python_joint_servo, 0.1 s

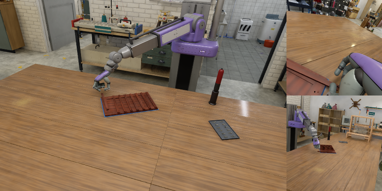R joints 40 76 186 9 -38 19, 665 -457 40, 25 23 -94, 54 -84 -6, 6, tips 17 30 104, 18 66 105, 6 36 87, -9 32 78, -18 32 70. Torso joints 655. Base. Camera 1623 38 663, -83 -20 -52, -27 96 5
arm.servo_j([0.705, 1.321, 0.186, 0.164, -0.667, 0.326])
arm.gripper.move(0.006)
arm.move_thumb(0.017, 0.030, 0.104)
arm.move_index(0.018, 0.066, 0.105)
arm.move_middle(0.006, 0.036, 0.087)
arm.move_ring(-0.009, 0.032, 0.078)
arm.move_little(-0.018, 0.032, 0.070)
torso.move(0.655)
base.move(0.000, 0.000, 0.000)

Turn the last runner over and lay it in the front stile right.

arm.servo_j([0.712, 1.316, 0.181, 0.172, -0.649, 0.314])
arm.move_thumb(0.017, 0.030, 0.105)
arm.move_ring(-0.009, 0.032, 0.077)
